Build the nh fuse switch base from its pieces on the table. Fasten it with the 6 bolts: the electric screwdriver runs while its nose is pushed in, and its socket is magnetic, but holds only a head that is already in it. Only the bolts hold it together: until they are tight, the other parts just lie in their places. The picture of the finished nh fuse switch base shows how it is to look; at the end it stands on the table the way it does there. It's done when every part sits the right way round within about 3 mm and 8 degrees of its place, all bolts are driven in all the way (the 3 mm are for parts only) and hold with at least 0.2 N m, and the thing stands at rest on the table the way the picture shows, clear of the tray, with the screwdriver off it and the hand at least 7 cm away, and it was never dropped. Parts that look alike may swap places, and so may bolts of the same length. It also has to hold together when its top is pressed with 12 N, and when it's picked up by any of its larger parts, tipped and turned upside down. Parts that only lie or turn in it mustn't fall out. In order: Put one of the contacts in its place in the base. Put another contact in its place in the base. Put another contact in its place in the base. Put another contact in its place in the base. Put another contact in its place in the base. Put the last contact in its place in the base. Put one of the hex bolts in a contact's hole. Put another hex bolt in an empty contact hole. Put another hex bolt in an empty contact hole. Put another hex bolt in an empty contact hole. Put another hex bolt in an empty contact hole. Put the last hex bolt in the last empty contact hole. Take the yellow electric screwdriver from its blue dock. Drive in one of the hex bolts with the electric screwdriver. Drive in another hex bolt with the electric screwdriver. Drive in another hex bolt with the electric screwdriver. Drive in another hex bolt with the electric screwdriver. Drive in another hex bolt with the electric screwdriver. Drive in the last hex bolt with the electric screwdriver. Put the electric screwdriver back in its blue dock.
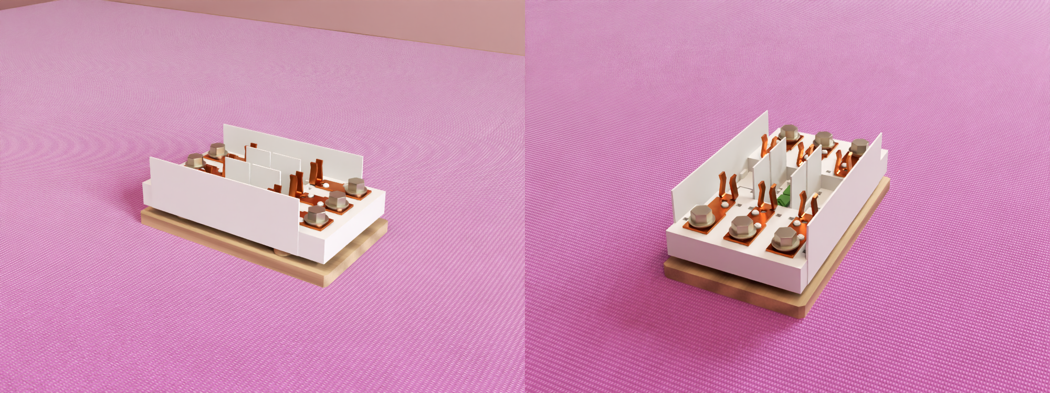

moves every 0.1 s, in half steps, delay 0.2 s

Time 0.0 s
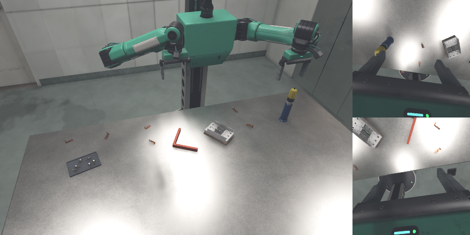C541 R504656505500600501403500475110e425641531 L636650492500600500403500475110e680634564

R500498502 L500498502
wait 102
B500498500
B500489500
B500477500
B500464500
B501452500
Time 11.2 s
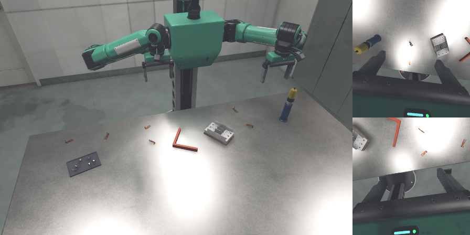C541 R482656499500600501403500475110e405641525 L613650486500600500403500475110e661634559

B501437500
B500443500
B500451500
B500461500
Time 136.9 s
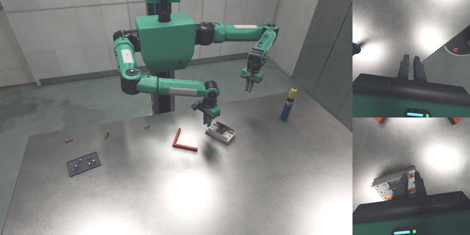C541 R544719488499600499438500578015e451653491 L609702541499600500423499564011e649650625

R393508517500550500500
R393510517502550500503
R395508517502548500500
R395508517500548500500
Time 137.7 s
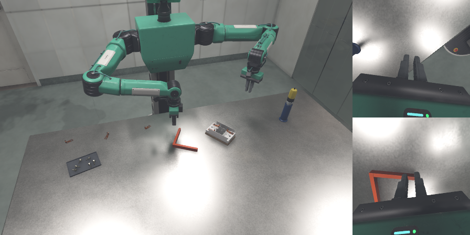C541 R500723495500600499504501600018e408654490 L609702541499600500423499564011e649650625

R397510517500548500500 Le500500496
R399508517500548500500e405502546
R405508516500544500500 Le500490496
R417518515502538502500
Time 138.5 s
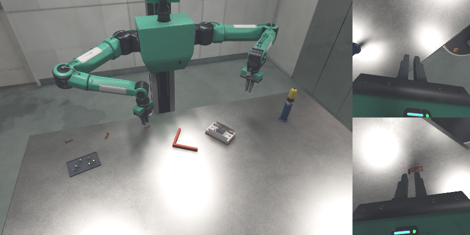C541 R461728501500600499561500579015e370655507 L609702541500600500423499564011e649650625

hold
hold
hold
hold
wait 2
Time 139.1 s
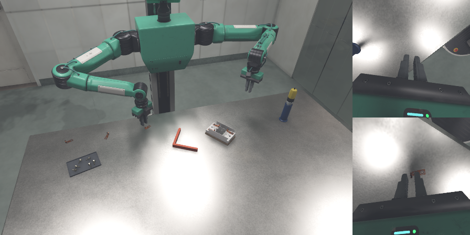C541 R460729501500600499562500578015e369655507 L609702541499600500423499564011e649650625

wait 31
R500502500
R500508500
R502514498
R502518496502502500500
R502520494
R502520496
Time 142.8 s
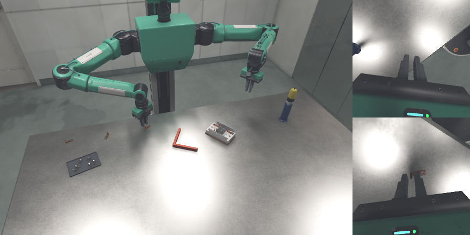C541 R461731501500600499562500578015e370656507 L609702541499600500423499564011e649650625

R502516498
R502510500
R500504500
hold
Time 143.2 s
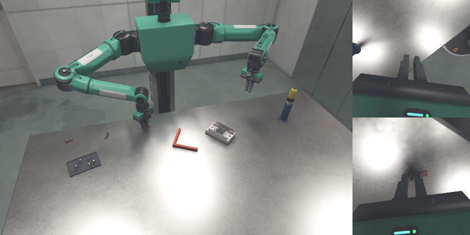C541 R461735500500600500563500578015e371658506 L609702541499600500423499564011e649650625

R498498500500500500495
hold
R500498502500500500497
R500500502500500500497
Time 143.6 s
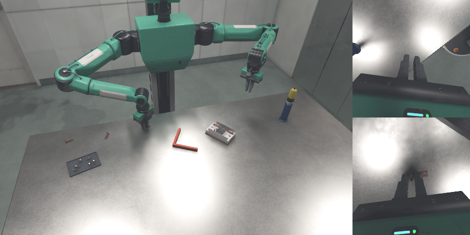C541 R461736500500600500563500578010e371659506 L609702541499600500423499564011e649650625

hold
R498500502500500500497
hold
hold
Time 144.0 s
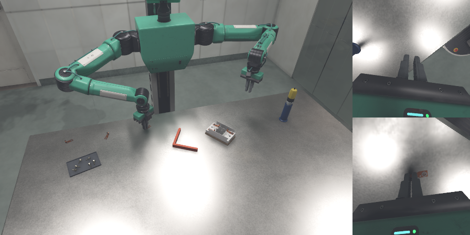C541 R462736500500600501563500578004e372659506 L609702541499600500423499564011e649650625

R498500502500500500505
hold
hold
hold
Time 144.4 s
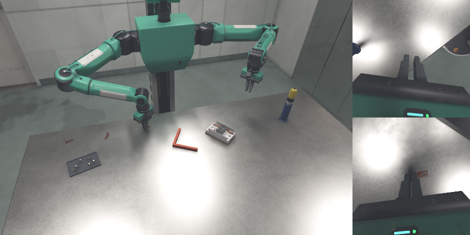C541 R462736500500600500563500578004e372659506 L609702541499600500423499564011e649650625

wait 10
R498498500
R498494500
R502488500
R512476501498496500500
R528468500498488500500
R558466496500472500500
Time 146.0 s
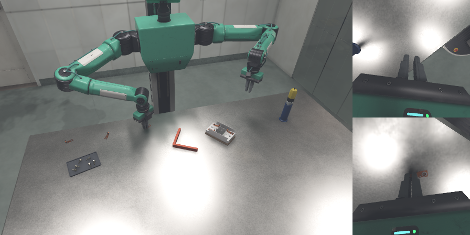C541 R462734500500600500562500578004e372658506 L609702541499600500423499564011e649650625

R585472493500460500500
R599480492500456500500
R603484495500454498500
R601486495500454498500
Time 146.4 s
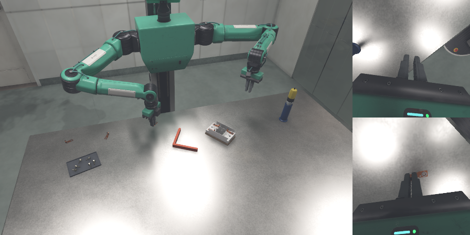C541 R478728498499600500541500591004e387657497 L609702541499600500423499564011e649650625

R599486492498454498500e602492469
R599486492498454498500
R601484491498452498500
R601486492500452500500
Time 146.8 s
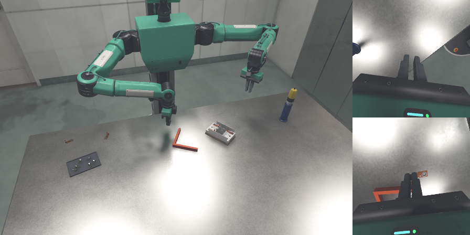C541 R497726497500600500513500599004e403656491 L609702541499600500423499564011e649650625

R601486491500454500500
R597486490498454498500
R599486490498454498500
R599486492500454498500
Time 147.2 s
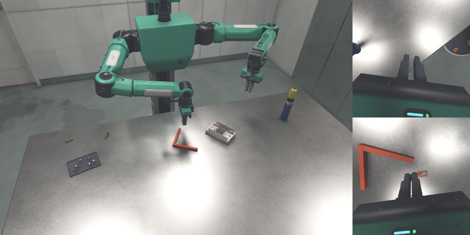C541 R519723495499600500478500598004e424655488 L609702541499600500423499564011e649649625

R599486492500454498500
R599484492498454498500
R597486492498454500500
R591492494498456500500
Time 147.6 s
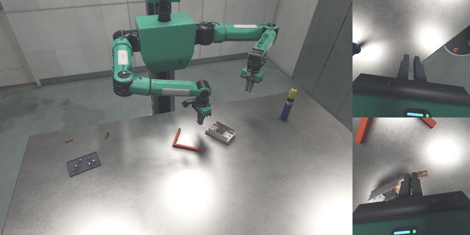C541 R543720492500600500443500582004e450654490 L609702541499600500423499564011e649649625

R578498495498462498500
R550510495498476498500
R520516495500490498500
R504512498500496498500
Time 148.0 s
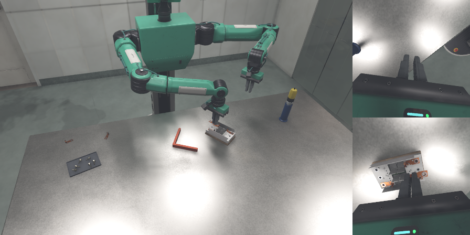C541 R559720491500600500424500565004e466655496 L609702541499600500423499564011e649649625

hold
hold
hold
hold
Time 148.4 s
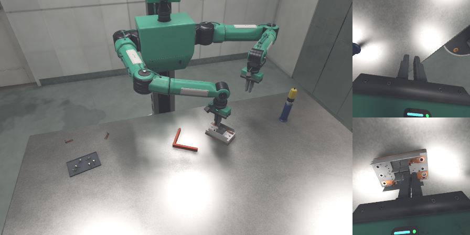C541 R560722491501600500423501563004e467656496 L609702541499600500423499564011e649649625

hold
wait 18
R498504502500500502500
R498508502
R498510502
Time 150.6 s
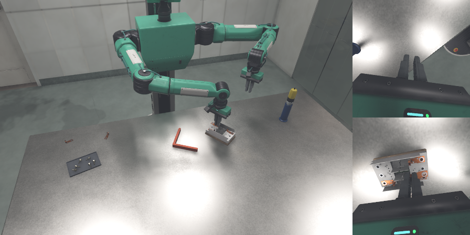C541 R560722491500600500423500564004e467656496 L609702541499600500423499564011e649649625

R498510500
R498510502
R498510502
R498510502
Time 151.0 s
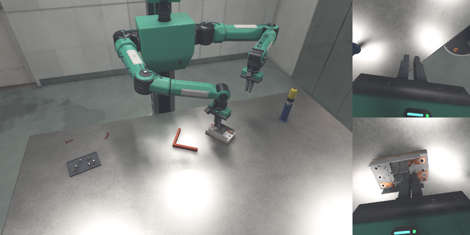C541 R560725491500600500423500564004e468657496 L609702541499600500423499564011e649649625

R498508500
R498506500
R498504502
R498504502
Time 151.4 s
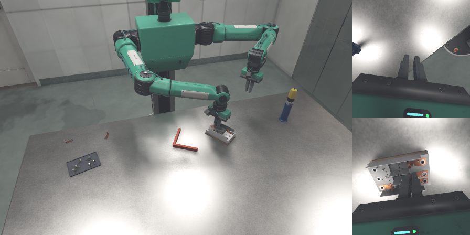C541 R560727491500600500423500564004e468658497 L609702541499600500423499564011e649649625

R498502502
R498502502
R498504502
R498504502
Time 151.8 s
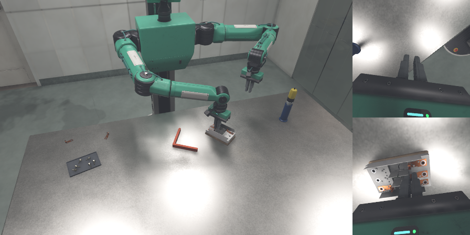C541 R560728491500600500423500564004e468659497 L609702541499600500423499564011e649649625

R498506502
hold
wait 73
R498502502502498500514
R498502502502498500507
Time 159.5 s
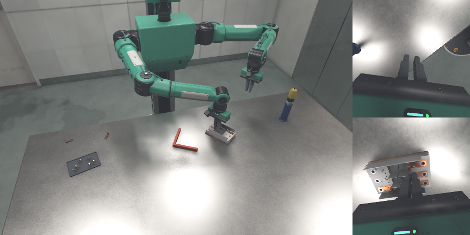C541 R560729491500600500423500563004e468659497 L609702541499600500423499564011e649649625

R498502500500500500500
hold
R498496502
R498492502
R498486502
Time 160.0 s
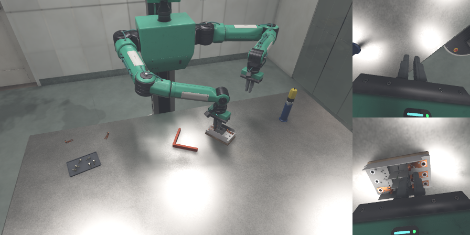C541 R560729491499600500422499563011e468660497 L609702541499600500423499564011e649649625

R498476502
R496468502
R494464502
R484464501500502500500
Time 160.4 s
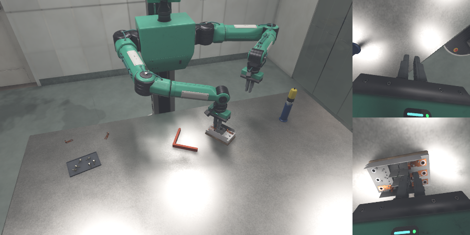C541 R560726491500600500422500563011e468657496 L609702541499600500423499564011e649649625

R454470499500510498500
R422480499500516498504
R398494499500520500500
R388502501500524500497
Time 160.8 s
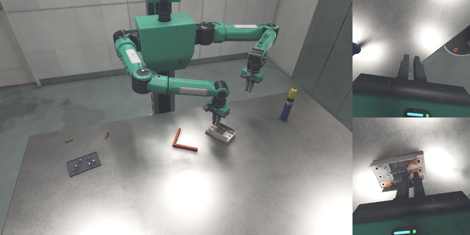C541 R556720491500600500424500565011e463654494 L609702541499600500423499564011e649649625

R386504501500524500500
R386504499502524502500
R386506499502524502500
R388506501502524500500
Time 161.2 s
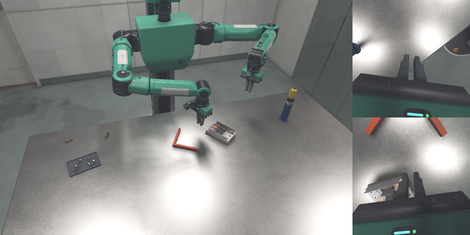C541 R534720490501600499436501576012e441653489 L609702541499600500423499564011e649649625

R386506501500524500500e393494505
R386506501500522502505
R386506501500522502500
R386506503500524500497
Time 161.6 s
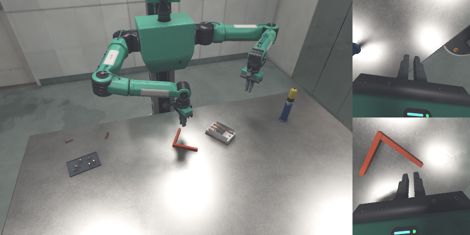C541 R511721490501600500450500586012e418653488 L609702541499600500423499564011e649649625

R386504501500524500500
R386504499502524500500
R386504499502524500500
R386504499500524502500e398494552
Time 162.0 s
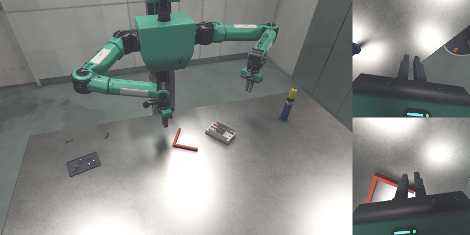C541 R485722490501600499467501594014e389653496 L609702541499600500423499564011e649649625

R386504501500522502500 Le500506496
R388506501500522500504e406494562
R388508501500524500500 Le500512496
R388500499500524500500e415492575
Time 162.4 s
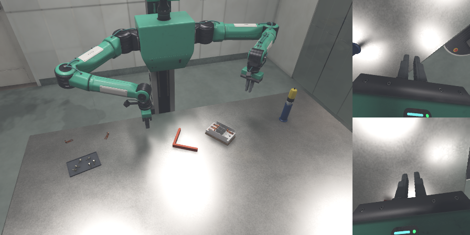C541 R464723489500600499481501598014e373652505 L609702541499600500423500564011e649649625

R390502501500522500500 Le500488496
R388510503502522502505
R388502501500524502500
R388508503500524500497
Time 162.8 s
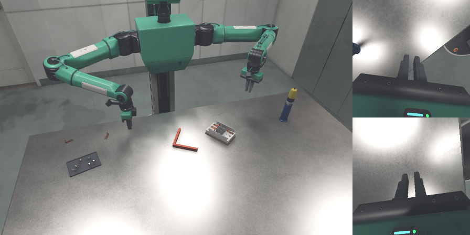C541 R438725489501600500500500600019e351650525 L609702541499600500423499564011e649650625

R396508501500522500500
R408512500500520500500
R436516500500514502500
R466516502
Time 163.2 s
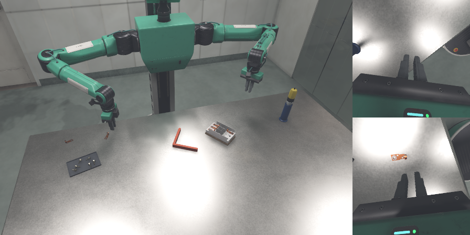C541 R418726490501600500515500599016e341650539 L609702541499600500423499564011e649650625

R488512501
hold
hold
hold
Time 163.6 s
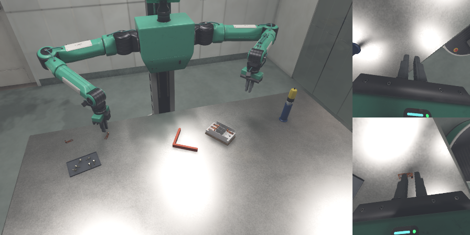C541 R408730489500600500521500598016e338651545 L609702541500600500423499564011e649650625

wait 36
R502502502
R504508500
R508516499
R508520499500498500500
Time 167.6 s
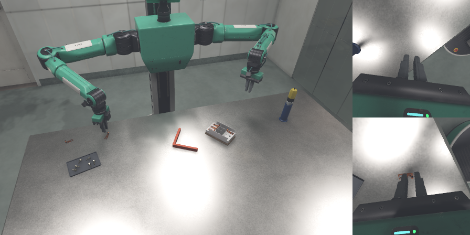C541 R409730489500600500521500598016e338651545 L609702541500600500423499564011e649650625

R508518501
R508516501500498498500
R506512500
R502506500
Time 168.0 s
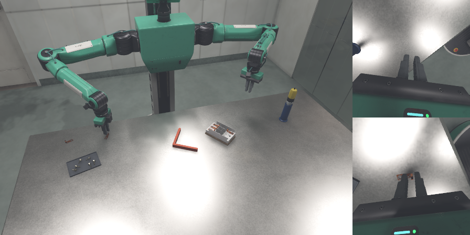C541 R411734489500600500520500598016e339652542 L609702541500600500423499564011e649650625

R500502502
R500500502
hold
R500498502500498500495
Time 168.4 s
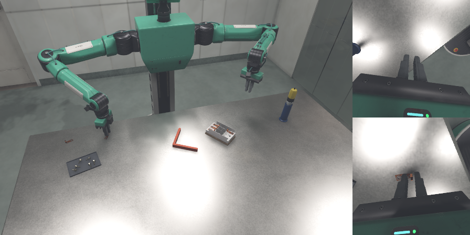C541 R411736489501600500519500598016e340652542 L609702541500600500423499564011e649650625

hold
hold
R500498500498500500497
hold
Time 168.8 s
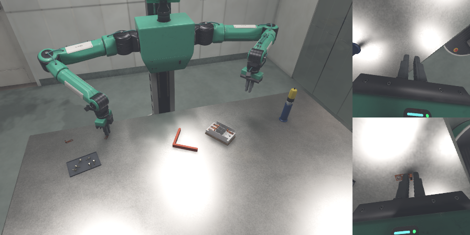C541 R411736489501600500519500598011e340652542 L609702541500600500423499564011e649650625

R500498502500500500497
hold
hold
hold
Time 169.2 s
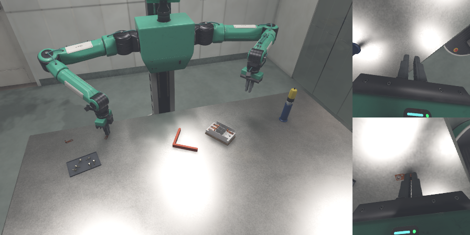C541 R411736489501600500519500598004e340652542 L609702541500600500423499564011e649650625

hold
R500498502500500500505
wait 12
R498494502
R502486500
R514472499500498500500
R534466498500494500500
R568470496500486500500
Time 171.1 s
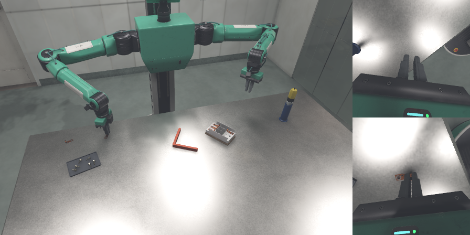C541 R412734489501600500519500598004e339652542 L609702541500600500423499564011e649650625

R597478494500480500500
R609486493500478500500e564500408
R611490493500478500500
R611490493500478500500
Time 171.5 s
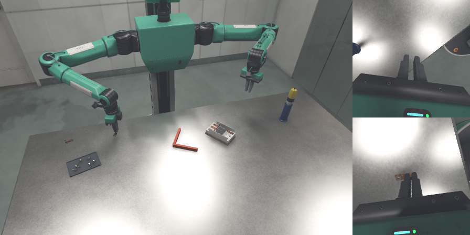C541 R430728487500600500506500600004e348652528 L609702541500600500423499564011e649650625

R611488495500478500500
R611488495498478498500
R611490495498478498500e591500428
R613492495500478498500 Le500498498
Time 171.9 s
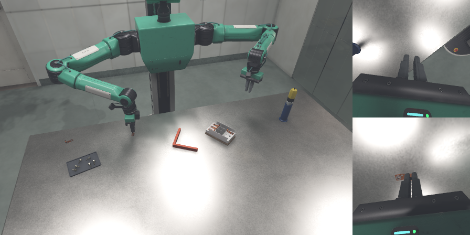C541 R453726486500600500490500599004e365653510 L609702541500600500423499564011e649650625

R611490493500478500500e602500438
R613486493498478498500
R609494495500478498500
R611488493500478498500
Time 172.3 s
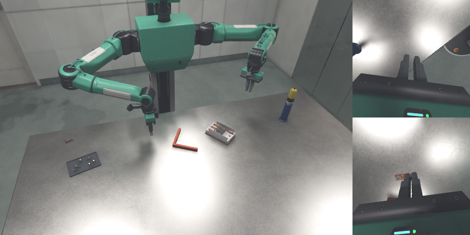C541 R474725484500600500476500597004e381652500 L609702541500600500423500564011e649650625

R609490493498478500500
R611490495498478500500
R611488493498478498500e610496479
R609490493500478498500
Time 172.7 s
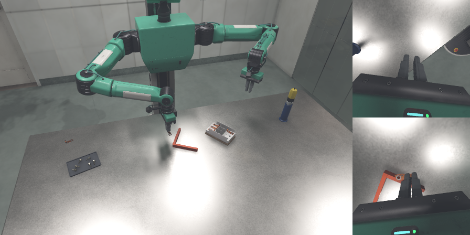C541 R501723483500600500459500591004e408653490 L609702541500600500423499564011e649650625

R607490493500478498500
R607492495498478500500
R609488495498478500500
R609488495498478498500
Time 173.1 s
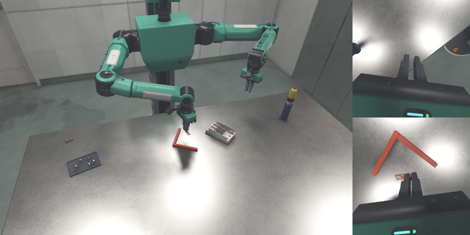C541 R524721481500600501445500583004e432653488 L609702541499600500423499564011e649649625

R611488493498478498500
R609490491498478498500
R605490491500478498500
R599496490500480498500
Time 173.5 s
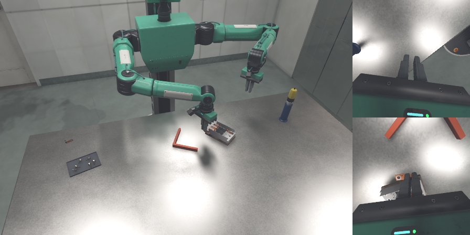C541 R545719480500600500433500575004e449653490 L609702541499600500423499564011e649649625

R589502494498482498500
R556512496498488500500
R526518498
hold
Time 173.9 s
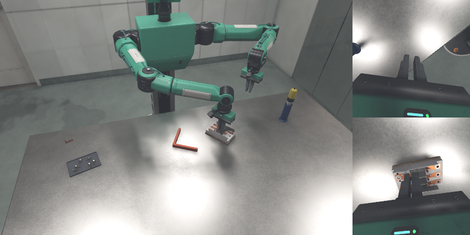C541 R566720478500600501423500564004e475655499 L609702541499600500423499564011e649649625

R498504500498500498500
hold
hold
hold
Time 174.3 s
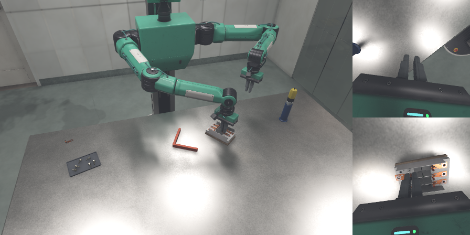C541 R567722478501600500423501564004e476656500 L609702541499600500423499564011e649649625

hold
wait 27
R498504502
R498508504
R498510504
